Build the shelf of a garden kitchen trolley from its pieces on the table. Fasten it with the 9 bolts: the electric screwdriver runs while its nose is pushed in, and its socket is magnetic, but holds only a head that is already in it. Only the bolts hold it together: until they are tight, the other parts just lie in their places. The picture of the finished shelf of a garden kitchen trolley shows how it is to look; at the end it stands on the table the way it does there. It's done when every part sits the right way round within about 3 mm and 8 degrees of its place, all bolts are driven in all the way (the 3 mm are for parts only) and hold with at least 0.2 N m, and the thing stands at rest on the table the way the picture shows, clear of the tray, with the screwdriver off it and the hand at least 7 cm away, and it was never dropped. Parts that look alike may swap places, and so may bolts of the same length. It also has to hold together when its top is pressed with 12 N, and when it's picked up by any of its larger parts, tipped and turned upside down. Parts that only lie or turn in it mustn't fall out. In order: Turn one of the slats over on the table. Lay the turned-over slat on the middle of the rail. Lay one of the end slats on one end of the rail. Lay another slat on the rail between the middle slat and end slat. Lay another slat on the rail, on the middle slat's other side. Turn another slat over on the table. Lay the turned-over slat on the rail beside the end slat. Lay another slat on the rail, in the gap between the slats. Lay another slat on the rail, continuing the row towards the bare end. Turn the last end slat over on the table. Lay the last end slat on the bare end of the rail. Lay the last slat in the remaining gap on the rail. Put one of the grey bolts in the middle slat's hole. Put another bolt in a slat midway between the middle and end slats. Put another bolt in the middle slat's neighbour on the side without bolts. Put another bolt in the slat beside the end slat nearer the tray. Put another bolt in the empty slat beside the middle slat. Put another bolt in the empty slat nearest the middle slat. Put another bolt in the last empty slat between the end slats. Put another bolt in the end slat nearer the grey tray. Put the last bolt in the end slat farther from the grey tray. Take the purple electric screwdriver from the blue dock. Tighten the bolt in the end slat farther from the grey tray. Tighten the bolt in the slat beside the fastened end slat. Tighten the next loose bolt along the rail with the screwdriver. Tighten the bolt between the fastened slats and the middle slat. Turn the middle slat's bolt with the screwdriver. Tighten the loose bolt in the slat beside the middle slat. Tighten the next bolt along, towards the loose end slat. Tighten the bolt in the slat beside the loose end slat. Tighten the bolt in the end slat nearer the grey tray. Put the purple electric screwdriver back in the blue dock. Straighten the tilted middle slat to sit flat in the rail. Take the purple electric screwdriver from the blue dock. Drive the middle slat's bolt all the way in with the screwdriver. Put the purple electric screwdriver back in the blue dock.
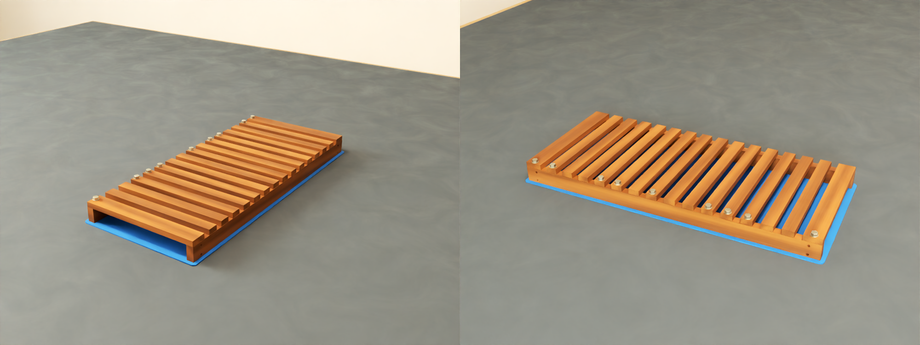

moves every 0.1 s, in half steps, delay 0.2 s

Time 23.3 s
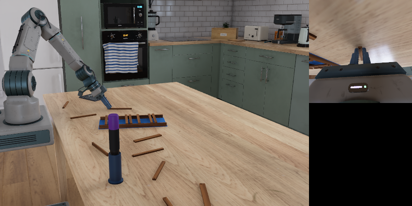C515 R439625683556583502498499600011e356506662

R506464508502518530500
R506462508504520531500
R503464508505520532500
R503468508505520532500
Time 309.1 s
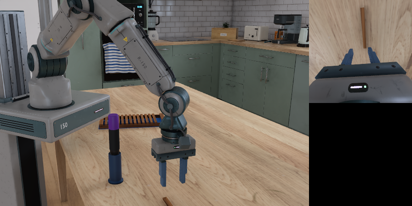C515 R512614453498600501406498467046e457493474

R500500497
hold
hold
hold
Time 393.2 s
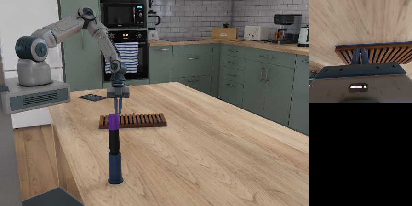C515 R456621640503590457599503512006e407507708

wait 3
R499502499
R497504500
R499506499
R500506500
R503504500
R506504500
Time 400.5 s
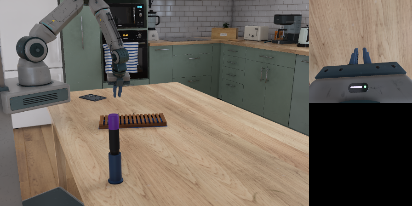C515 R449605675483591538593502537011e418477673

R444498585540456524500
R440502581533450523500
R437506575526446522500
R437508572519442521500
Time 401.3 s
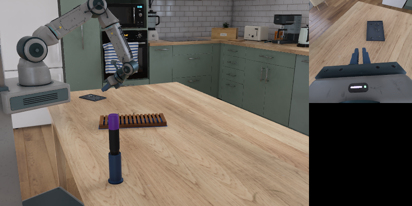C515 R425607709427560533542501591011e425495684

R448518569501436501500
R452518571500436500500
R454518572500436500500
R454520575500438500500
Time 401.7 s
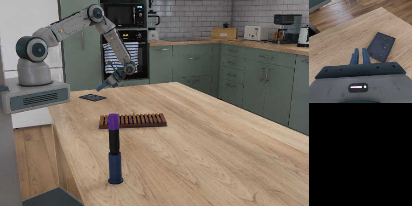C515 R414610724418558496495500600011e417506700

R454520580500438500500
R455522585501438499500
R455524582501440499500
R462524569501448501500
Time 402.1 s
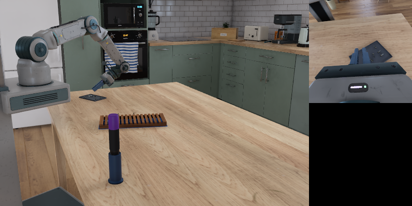C515 R404614741429558460451500587011e405522714

R473526554501460501500
R484522534500474500500
R492516517500486500500
R497510506
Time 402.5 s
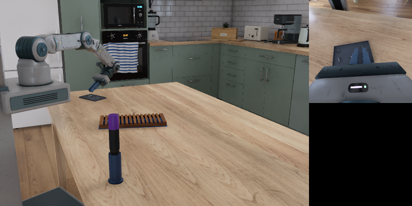C515 R398620753445558440426500568011e396542720

hold
hold
hold
hold
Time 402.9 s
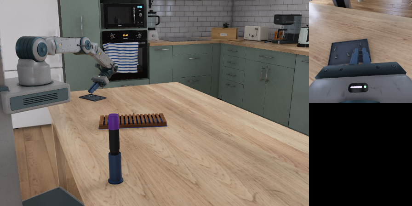C515 R398621754446558439425500566011e395545720

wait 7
R499500499
R494502494
R490504488
R480504478
R474506470
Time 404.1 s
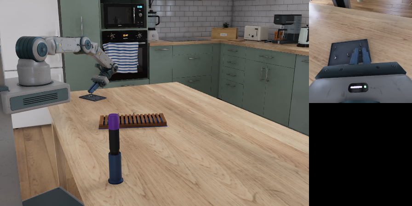C515 R397621753446558439425500566011e395543721

R474508470e480460506
R481512476
R490512488
R496510496
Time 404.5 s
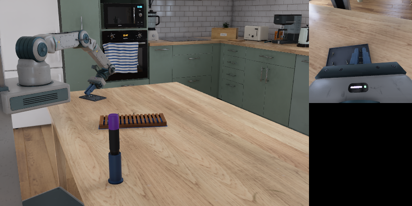C515 R392623748446558439425500566011e392535722

R499510499
R500506500
R500502500
hold
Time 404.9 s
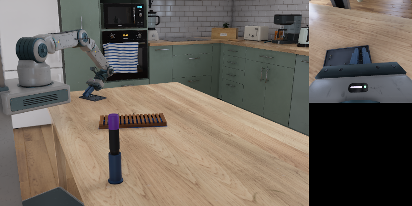C515 R391625747446558439425500566011e392536722

hold
hold
hold
R500502500501500501489
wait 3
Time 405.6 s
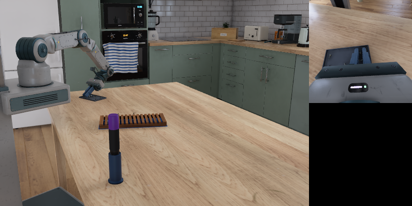C515 R391625747445558439425499566006e392536722

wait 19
R500498500
R500490500
R504478496501502499500
R508468488503506497500
R522464474504514496500
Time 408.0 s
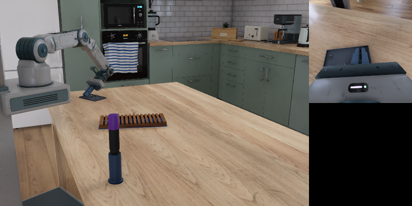C515 R391623746445558440425499566006e392533721

R539462459507524493500
R552466445510532490500
R559470432511538486500
R565474426511544483500
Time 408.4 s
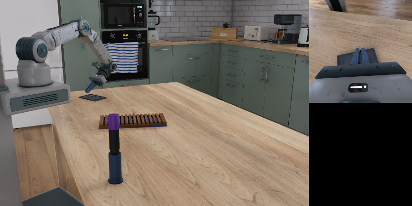C515 R398616738440564452437499578006e397516716

R569476425511546483500
R572476425509548481500e528422441
R569476428508548477500
R568478429506550476500
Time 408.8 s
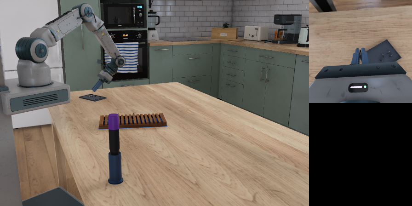C515 R412610722437575479466498594006e405498704

R569482425504552476500
R570484423501556476500
R570484423498558473500
R572486422495558473500
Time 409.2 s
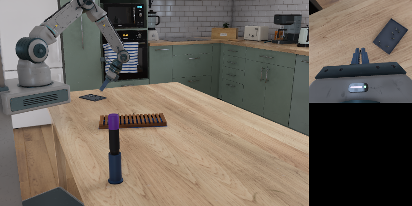C515 R427606706448585504504498600006e409484691

R572490419492556473500
R572498419491556475500
R570502418488558475500e504486476
R572506419485558478500
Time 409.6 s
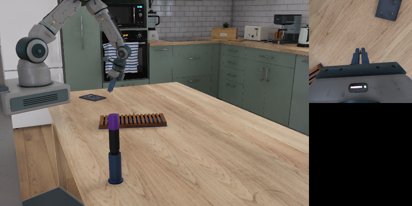C515 R442604689470594517545498589006e410477680

R573510420484554479500
R576512420483552481500
R576514420480552484500
R574516422480550486500
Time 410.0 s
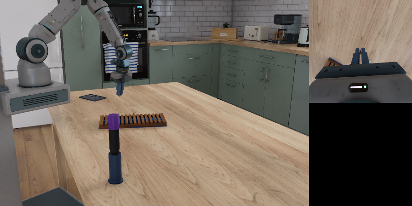C515 R458606671491599514577498564006e413477678

R574518422480546489500
R576518420481544491500e536552520
R573518420481542491500
R562520432484536493500
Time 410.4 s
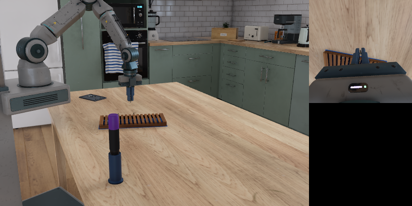C515 R474610654502600500594498534006e420486681

R548520446487528496500
R530518465490518499500
R515514481493510499500
R506508494
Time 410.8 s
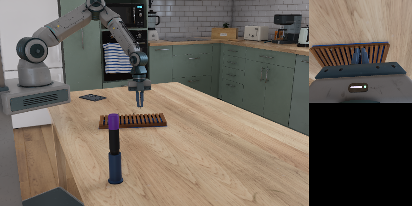C515 R484614642503599490599498513006e427497683

hold
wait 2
R500500500
hold
hold
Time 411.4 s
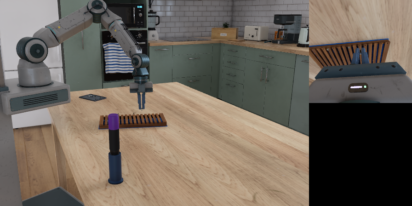C515 R485615641504599488599498511006e427498683

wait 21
R499502501
R499508504
R497516506
R497518509
R497516509
R497512506
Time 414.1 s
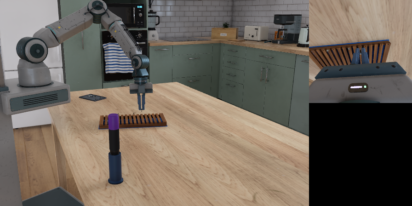C515 R485617642504599488599498511006e428500684

R499510501
R500506500
R500504500
R500504497
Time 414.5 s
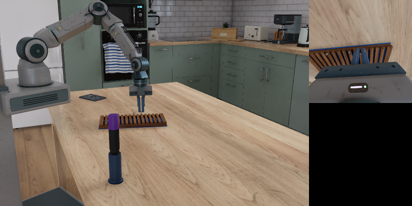C515 R484619643504599488599498511006e428501684

R500504497499500499500
R500504497492500500500
R500502500483500498500
R500502500473500496500
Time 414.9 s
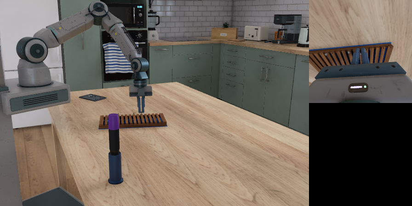C515 R484620642504599486599498511006e428502685

R499502501466500495500
R499502501463500495500
R499502501469500495500
R501502501483500498500
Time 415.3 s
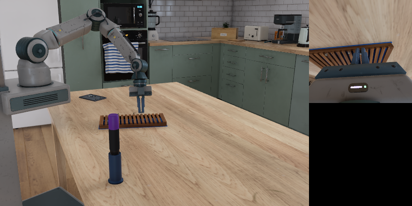C515 R484621643507593464599498512006e420513700

R501502501
hold
hold
hold
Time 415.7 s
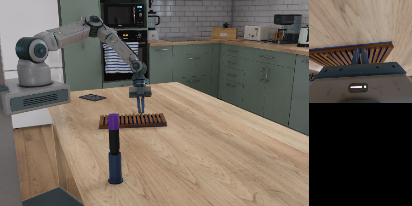C515 R484621643507590457599498512006e417518704

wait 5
R500504500
R499506499
R500508497
R500506497
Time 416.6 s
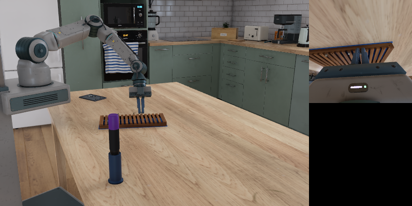C515 R484621643507590457599498512006e417518704

R504506498
R503506500
R499506501
hold
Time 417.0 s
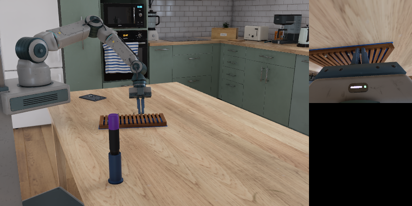C515 R484622643507590457599498512006e418518704

R502506504
hold
R501504501
R497504500
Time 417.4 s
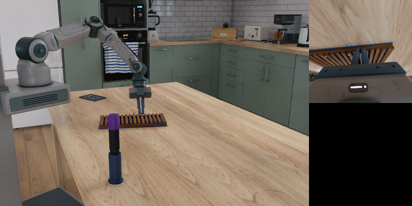C515 R484622643507590457599498512006e418519704

hold
R496504499
hold
hold
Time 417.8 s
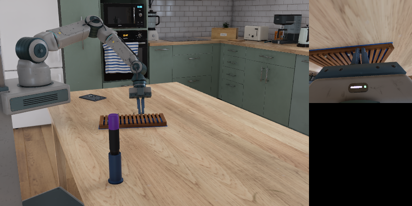C515 R484622643508590457599497512006e417518704

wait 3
R497504500501500499500
R497502500501500493500
R499502499503500491500
R500500500501502496500
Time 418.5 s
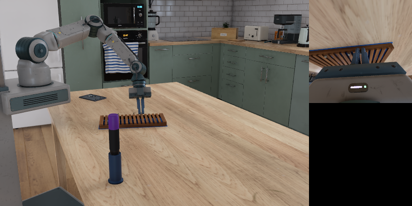C515 R484622643511590457599494513006e417517704

R500500500500502500514
R500500500500500500504
R499500499500500500500
R501500499
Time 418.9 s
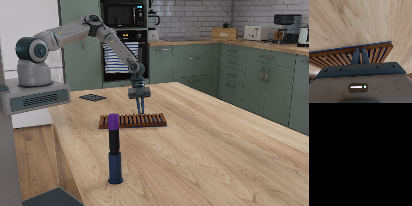C515 R484622643512590458599493512013e417516704

R503502500
R501500501
hold
hold
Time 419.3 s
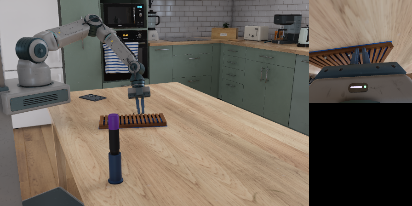C515 R484622643512590458599492512010e416517704

hold
hold
hold
hold
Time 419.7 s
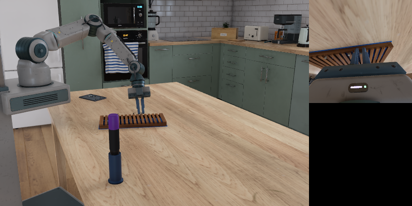C515 R484622643512590458599492512010e416517704

hold
hold
hold
hold
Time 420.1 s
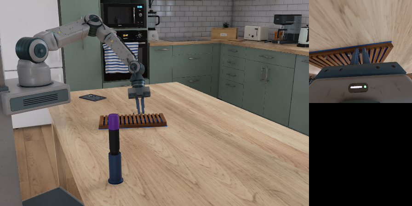C515 R484622643512590458599492512010e416516704

hold
hold
hold
hold
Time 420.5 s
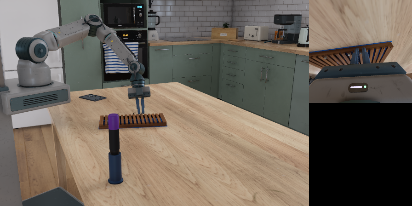C515 R484622643512590458599492512010e416516704

hold
hold
hold
hold
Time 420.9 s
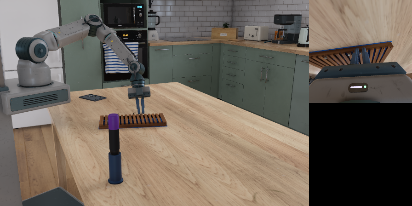C515 R484622643512590458599492512010e416516704

hold
hold
hold
hold
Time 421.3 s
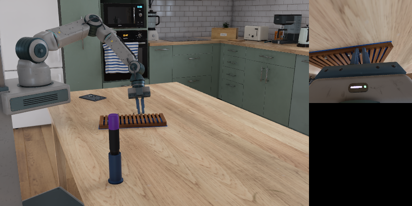C515 R484622643512590458599492512010e416516704

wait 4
R500496500
R500488500
R497478503
R492468509503498500500e483476503
R482464525509494503500
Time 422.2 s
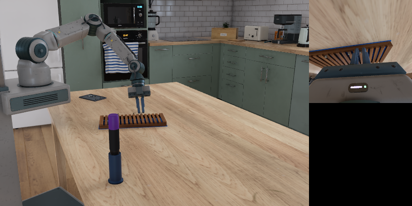C515 R484619643512590458599492512010e415515705

R470464540514492502500
R458466556520488502500
R447472571524484506500
R440476578527482509500
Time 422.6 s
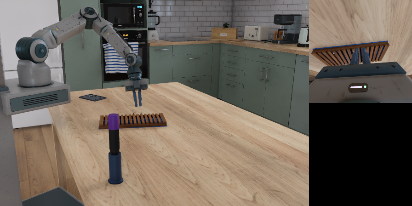C515 R478612652513594467598492517010e409502703

R438480582530480509504
R438482582531480511500e476428458
R440484584530480512500
R440486584530480515500
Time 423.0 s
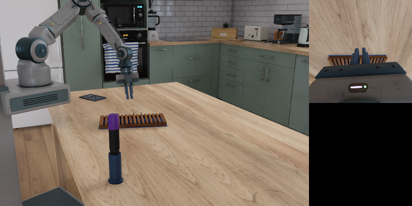C515 R465607669511599490595493530010e403485695

R441486582530480515504
R443490578530480515497
R443496578529480516500
R443502578529480519500
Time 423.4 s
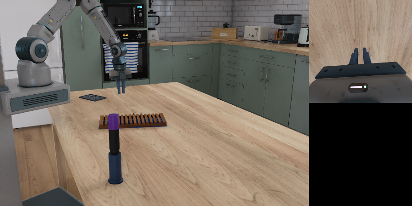C515 R453604686501599512590494542011e401476687

R444504579527478521500e515504493
R444506576527478521500
R441510576527480521500
R442512575525480521500
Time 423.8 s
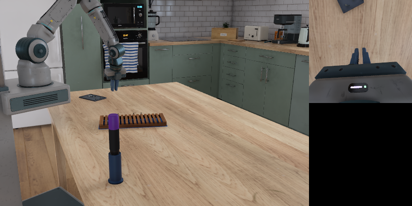C515 R441605703484594530583496555011e404476685

R442514575523480522500
R443520578525478523500e527542523
R441522579523478525500
R441524582522480523500
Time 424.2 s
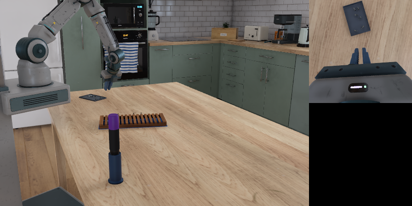C515 R429608720465584542574498567011e409482688

R443524581519482524500
R443524581519482524500
R443528581518482522500
R448528569515484519500
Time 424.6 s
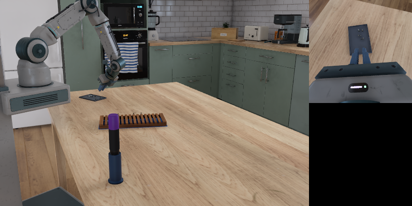C515 R416613737445569547564499577011e414494694

R459526552510488515500e505556530
R475520532506494508500
R486516517503496506500
R494510506
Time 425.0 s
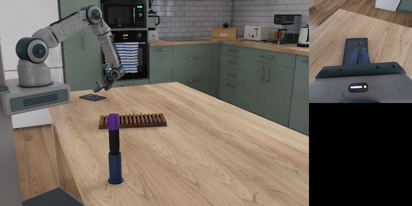C515 R408619749434559546557500582011e415505700

hold
hold
hold
hold
hold
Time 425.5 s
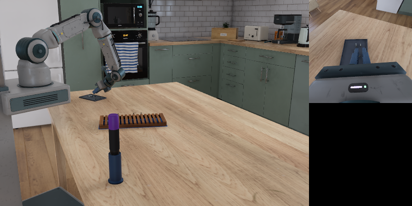C515 R407620750432558546556500583011e416507701

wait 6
R496500502
R492502506
R485506510501502499500
R476510516
R472512518500502500500
R478514515500502500500
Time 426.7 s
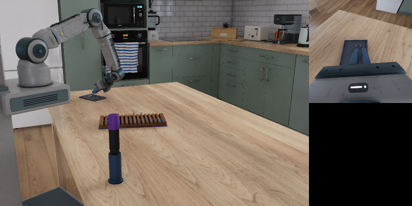C515 R405621751433558547557499582011e415508702

R486516509
R493514504
R497510503
R500506500
